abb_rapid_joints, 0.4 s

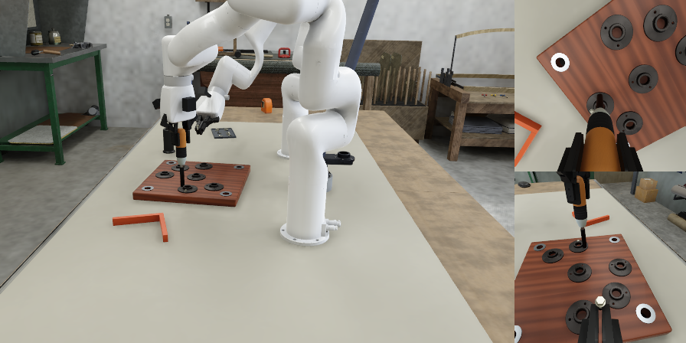R joints 33 -14 -33 159 80 51 40, 395 -166 147, 22 84 -49, 97 -26 0, 3. L joints 51 -5 -18 129 -1 57 -5, 416 97 188, -1 0 -100, -63 -78 1, 31. Camera 164 1414 565, 2 -94 -34, -100 -3 2
T_ROB_R: MoveAbsJ [33.4,-14.5,-33.2,159.2,80.4,50.8,40.0], vmax, fine, tool0;
T_ROB_R: g_MoveTo 3.0;
T_ROB_L: MoveAbsJ [51.0,-5.3,-17.6,129.3,-1.4,56.6,-4.9], vmax, fine, tool0;
T_ROB_L: g_MoveTo 31.2;

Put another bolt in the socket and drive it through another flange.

T_ROB_R: MoveAbsJ [33.3,-15.3,-33.0,159.1,79.5,51.0,40.7], vmax, fine, tool0;
T_ROB_R: g_MoveTo 0.2;
T_ROB_L: MoveAbsJ [51.0,-5.1,-17.7,130.2,-1.3,55.6,-4.9], vmax, fine, tool0;
T_ROB_L: g_MoveTo 19.6;
